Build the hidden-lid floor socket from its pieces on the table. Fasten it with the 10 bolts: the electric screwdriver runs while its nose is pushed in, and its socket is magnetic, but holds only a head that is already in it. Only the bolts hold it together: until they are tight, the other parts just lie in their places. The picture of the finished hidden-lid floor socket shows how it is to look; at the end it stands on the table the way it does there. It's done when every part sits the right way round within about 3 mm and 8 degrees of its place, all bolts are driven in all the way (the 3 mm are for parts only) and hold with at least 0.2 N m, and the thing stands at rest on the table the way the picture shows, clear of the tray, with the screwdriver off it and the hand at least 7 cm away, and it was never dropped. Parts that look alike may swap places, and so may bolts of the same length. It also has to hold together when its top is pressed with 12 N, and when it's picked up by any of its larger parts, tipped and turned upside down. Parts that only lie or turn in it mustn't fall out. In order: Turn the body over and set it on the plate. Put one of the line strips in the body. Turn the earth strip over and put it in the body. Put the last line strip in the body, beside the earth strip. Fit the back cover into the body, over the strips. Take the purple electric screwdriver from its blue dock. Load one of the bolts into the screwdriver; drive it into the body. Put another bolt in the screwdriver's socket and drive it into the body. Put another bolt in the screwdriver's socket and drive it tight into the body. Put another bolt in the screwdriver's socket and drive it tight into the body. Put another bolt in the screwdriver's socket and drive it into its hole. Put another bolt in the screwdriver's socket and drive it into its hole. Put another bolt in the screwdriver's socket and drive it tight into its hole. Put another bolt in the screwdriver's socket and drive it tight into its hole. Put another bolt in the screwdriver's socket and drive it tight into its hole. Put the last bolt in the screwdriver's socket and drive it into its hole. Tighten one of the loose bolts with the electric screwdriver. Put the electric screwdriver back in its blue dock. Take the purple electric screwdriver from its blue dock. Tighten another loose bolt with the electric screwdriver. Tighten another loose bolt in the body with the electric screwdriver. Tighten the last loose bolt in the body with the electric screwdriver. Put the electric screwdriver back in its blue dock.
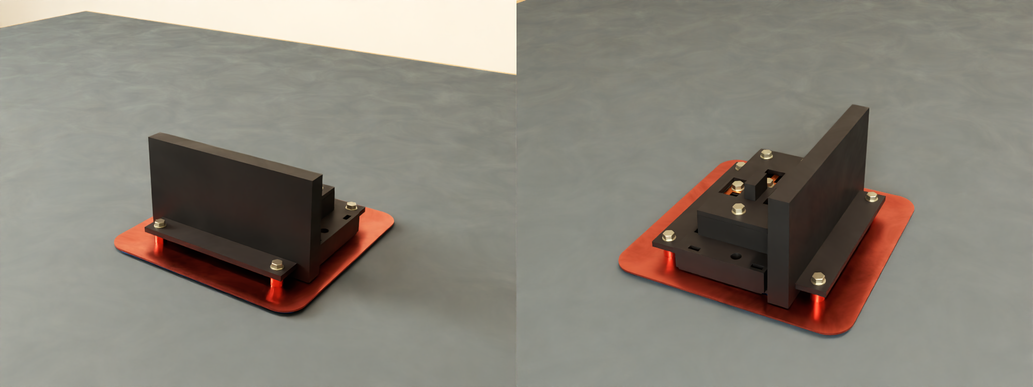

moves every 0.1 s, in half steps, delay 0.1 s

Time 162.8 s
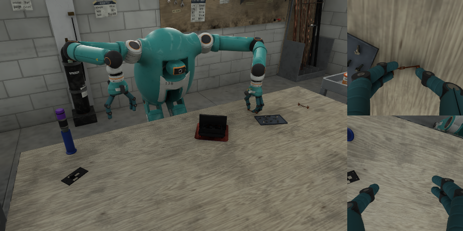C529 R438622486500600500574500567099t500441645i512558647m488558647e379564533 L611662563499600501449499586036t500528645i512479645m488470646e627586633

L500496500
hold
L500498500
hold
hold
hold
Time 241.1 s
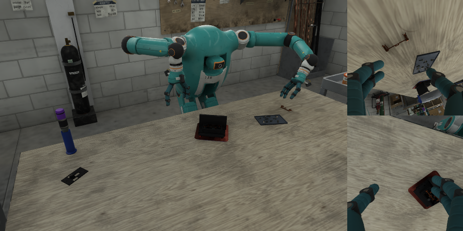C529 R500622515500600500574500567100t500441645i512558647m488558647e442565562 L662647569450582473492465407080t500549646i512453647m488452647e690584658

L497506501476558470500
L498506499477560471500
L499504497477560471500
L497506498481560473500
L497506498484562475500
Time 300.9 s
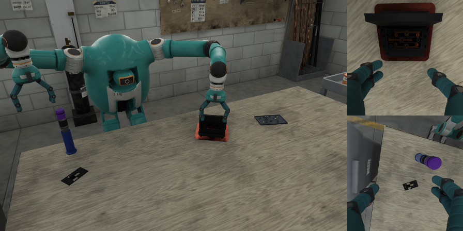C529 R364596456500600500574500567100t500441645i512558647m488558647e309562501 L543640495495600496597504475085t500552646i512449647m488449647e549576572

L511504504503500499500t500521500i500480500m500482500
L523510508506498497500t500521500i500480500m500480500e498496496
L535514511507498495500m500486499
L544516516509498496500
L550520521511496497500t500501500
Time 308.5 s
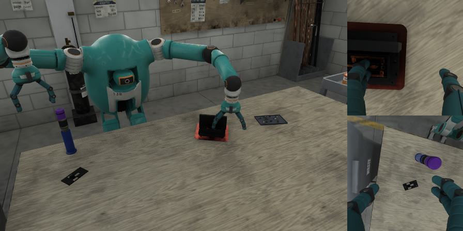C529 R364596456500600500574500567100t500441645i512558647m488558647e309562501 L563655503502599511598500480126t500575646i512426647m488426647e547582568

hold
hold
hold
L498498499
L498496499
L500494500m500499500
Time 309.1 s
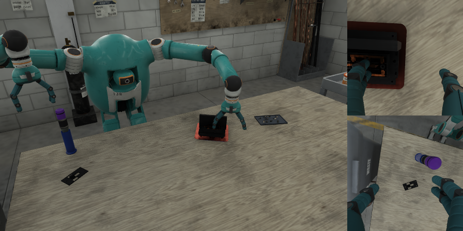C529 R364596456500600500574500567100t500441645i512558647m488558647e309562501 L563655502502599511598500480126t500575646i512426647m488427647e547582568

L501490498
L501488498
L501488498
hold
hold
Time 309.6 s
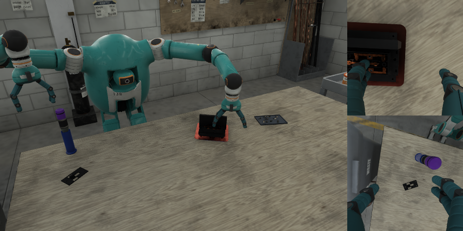C529 R364596456500600500574500567100t500441645i512558647m488558647e309562501 L564652502502599511598500480126t500575646i512426647m488426647e547581568

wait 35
Lt500499500i500502500m500502500
L499496502t500490500i500510500m500510500
L499490502t500489500i500511500m500512500
L494480499t500489499i500510499m500511499
L487472495t500492499i500510499m500511499
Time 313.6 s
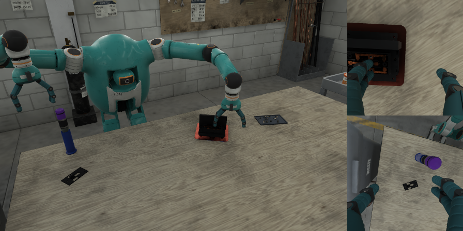C529 R364596456500600500574500567100t500441645i512558647m488558647e309562501 L563651502502599511598500480112t500565646i512436647m488436647e547580568

L475470491t500493500i500510500m500512500
L466474488t500494500i500509500m500506500
L456476484t500494500i500505500m500505500
L446478481t500495500i500499500m500501500
L445482480t500494501i500508500m500511500
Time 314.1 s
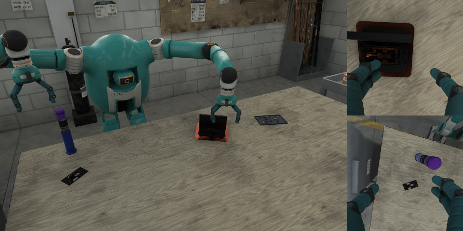C529 R364596456500600500574500567100t500441645i512558647m488558647e309562501 L554643499502599511598500480090t500555646i512448647m488448646e546577566

L450488483t500480500i500519499m500520499
L460490486t500467496i500531497m500529497
L472492493t500504499i500496500m500494500
L484494496t500514499
L495496497
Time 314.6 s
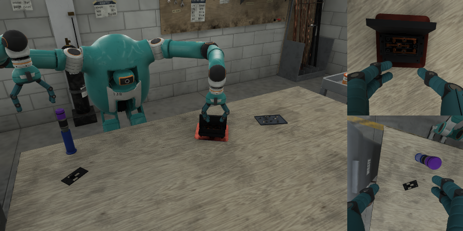C529 R364596456500600500574500567100t500441645i512558647m488558647e309562501 L543640496502599511598500480056t500537646i512464647m488464646e545576564

L498498499m500491500
hold
Lt500501500
hold
hold
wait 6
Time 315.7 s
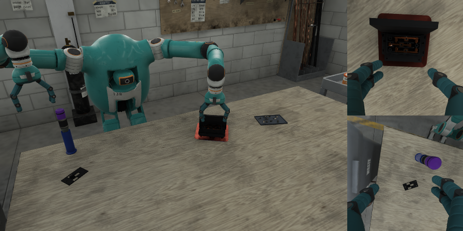C529 R364596456500600500574500567100t500441645i512558647m488558647e309562501 L543640495502599511598500480084t500552645i512450647m488450647e544576563

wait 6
L500500500502502501500t500494500i500504500m500505500
L500502504t500487500i500511500m500512500
L501504510503504499500i500511500m500512500
L505512519505508498500i500512500m500512500
L508520527508512498500t500496500i500505500m500505500
L507526532510516499500t500496500i500505500m500505500
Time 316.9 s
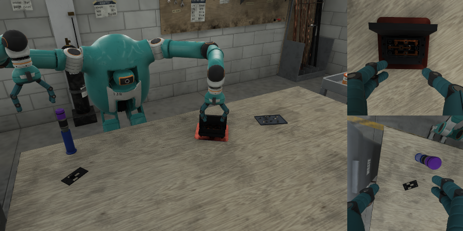C529 R364596456500600500574500567100t500441645i512558647m488558647e309562501 L543641498503599514597501476062t500540645i512461647m488462647e545576564

L507528532510516499500t500496500i500505500m500504500
L507530525510514499500t500495500
L506530517507512499500m500503500
L504526509t500489498i500508498m500509498
L502520504503502499500t500499500i500501500m500501500
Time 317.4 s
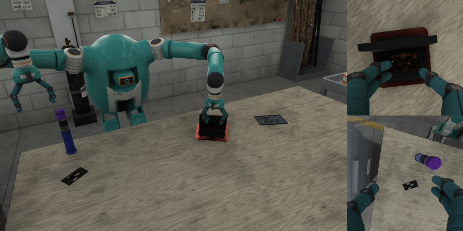C529 R364596456500600500574500567100t500441645i512558647m488558647e309562501 L545649505506598521593502463050t500534645i512467647m488467647e546579566

L499514502i500499500m500499500
hold
L500502500
hold
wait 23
L498504499
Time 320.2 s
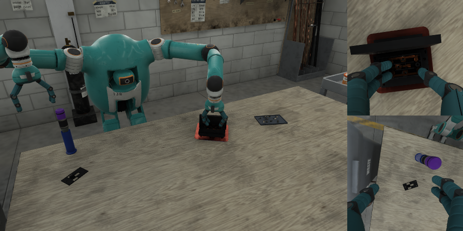C529 R364596456500600500574500567100t500441645i512558647m488558647e309562501 L545652506507597522593502463048t500533645i512468647m488468646e546581566

L498508499
L500510500
L500508500
L501508498
L501508498
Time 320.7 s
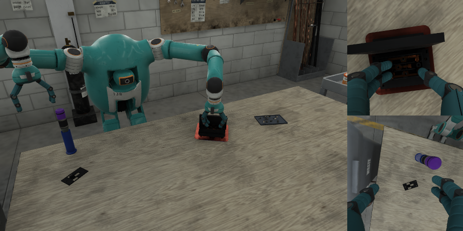C529 R364596456500600500574500567100t500441645i512558647m488558647e309562501 L545654505507597522593502463048t500533645i512468647m488468646e546581565

L499506497
L498504499
hold
L500502500
Lt500501500
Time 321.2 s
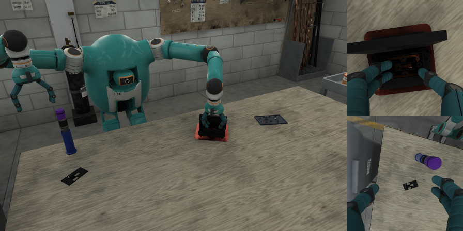C529 R364596456500600500574500567100t500441645i512558647m488558647e309562501 L545655505507597522593502463048t500533645i512468647m488468646e545582565

L502502501t500499500i500501500
Lt500497500i500503500m500503500
L503502499t500493499i500505499m500505499
L503502499t500491499i500507499m500508499
Li500506499
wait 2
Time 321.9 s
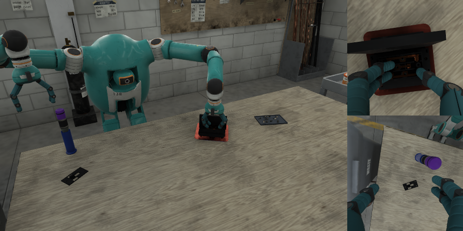C529 R364596456500600500574500567100t500441645i512558647m488558647e309562501 L546655505507597522593502463041t500529645i512474646m488468646e545582565

Lt500493498
hold
hold
hold
hold
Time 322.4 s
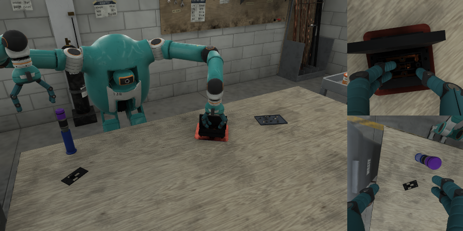C529 R364596456500600500574500567100t500441645i512558647m488558647e309562501 L546655505507597522593502463040t500529645i512476646m488467647e545582565

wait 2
L500500500
L499498502
hold
L500498500
hold
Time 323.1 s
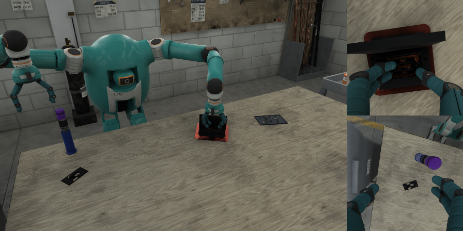C529 R364596456500600500574500567100t500441645i512558647m488558647e309562501 L546655505507597522593502462040t500529645i512476646m488468647e546582565

L500498500
L498498499
L498496499
Lt500497499
L498498499t500504502i500497501m500498501
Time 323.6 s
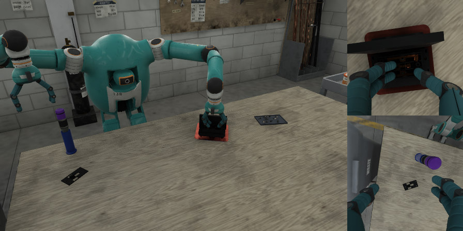C529 R364596456500600500574500567100t500441645i512558647m488558647e309562501 L546654505507597522593502463032t500525644i512476646m488475646e546582565

Lt500505502
L500500500t500505502i500497501
Lt500502500
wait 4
Lt500504500i500495500m500495500
hold
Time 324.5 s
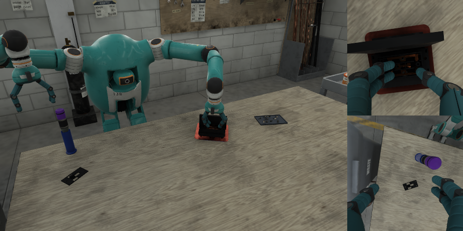C529 R364596456500600500574500567100t500441645i512558647m488558647e309562501 L545654505507597522593502463040t500529645i512473647m488472647e545582565

hold
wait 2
L500498500
L500494500
L500492500
L500490500
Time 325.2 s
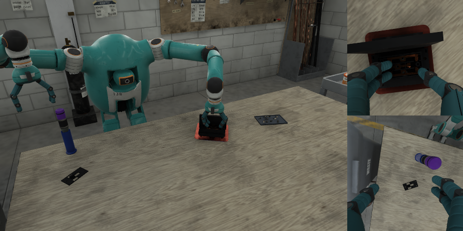C529 R364596456500600500574500567100t500441645i512558647m488558647e309562501 L545653505507597522593502463048t500533645i512468647m488468647e546581565

L500488500
L502490501
hold
hold
L500500500
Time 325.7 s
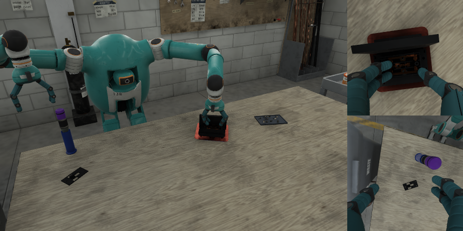C529 R364596456500600500574500567100t500441645i512558647m488558647e309562501 L546651505507597522593502463048t500533645i512468647m488468647e546580566

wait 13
Lt500503500i500497500m500498500
L500494500t500511500i500489500m500489500
L498486499t500518500i500482500m500482500
L497474494
L495464484
L492464470
L488470461
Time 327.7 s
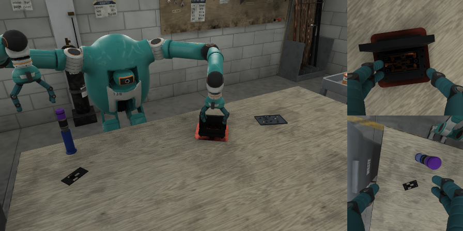C529 R364596456500600500574500567100t500441645i512558647m488558647e309562501 L545646503507597522593502463082t500550645i512451647m488451647e545578564

L488476464
L491482472
L495490484
L499496493
L501498498
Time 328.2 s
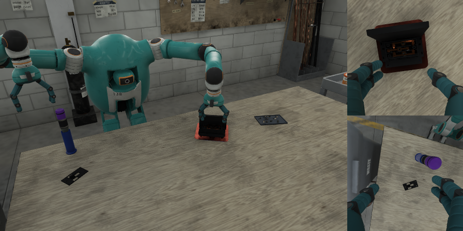C529 R364596456500600500574500567100t500441645i512558647m488558647e309562501 L543640495507597522593502463084t500551645i512450647m488450647e540577557

hold
hold
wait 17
L504502500t500509500i500491500m500491500
L510504503498498499500t500519500i500482500m500483500
L520508509496494500500t500523500i500482501m500482501
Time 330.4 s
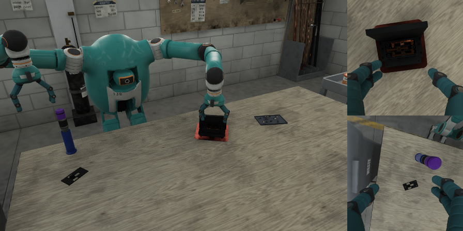C529 R364596456500600500574500567100t500441645i512558647m488558647e309562501 L543640495507597522593502463092t500555646i512446647m488446647e540577557

L532512513495492502500i500487500m500487500
L545518518495490502500t500509499i500491499m500491499
L551520520493488501500
L553524521490488501500t500500501
L549528519490488501500t500499500m500498500
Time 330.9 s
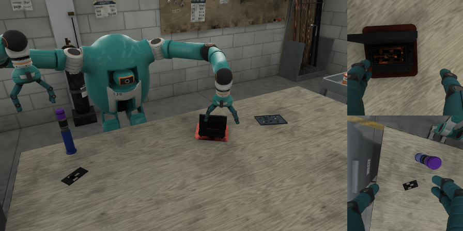C529 R364596456500600500574500567100t500441645i512558647m488558647e309562501 L554644499504598517596501471126t500576645i512427646m488427646e544578563

L541530516493490501500
L533526512495492502500
L519522506496494500500
L509518505497496501500
L502512504
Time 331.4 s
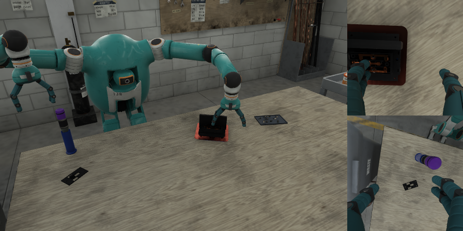C529 R364596456500600500574500567100t500441645i512558647m488558647e309562501 L563652503502599511598501479126t500575645i512426646m488426647e547582569

hold
L500502500
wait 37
L500502500
L500506500
L500508500
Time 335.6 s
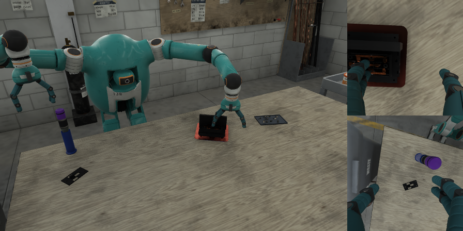C529 R364596456500600500574500567100t500441645i512558647m488558647e309562501 L563653503502599511598501479126t500575645i512426646m488426647e547582569

L500508500
L500506500
L500506500
L500506500
L500506500
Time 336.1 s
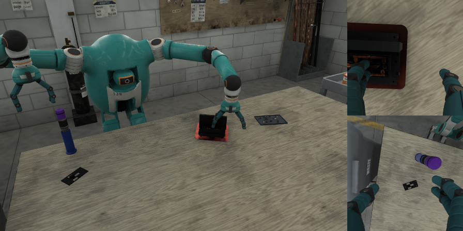C529 R364596456500600500574500567100t500441645i512558647m488558647e309562501 L563655503502599511598501479126t500575645i512426646m488426647e547583569

L500506500
L500506500
hold
L500500500
hold
Lm500502500
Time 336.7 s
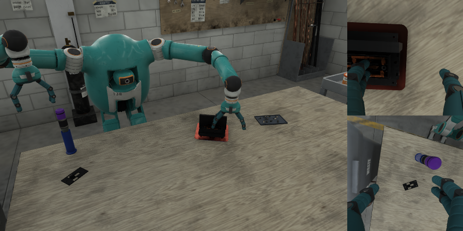C529 R364596456500600500574500567100t500441645i512558647m488558647e309562501 L563655503501599511598501480126t500575645i512426646m488425646e547584568

hold
hold
Lm500501501
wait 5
L501502498
L502502497
L500502496
L501500494m500502501
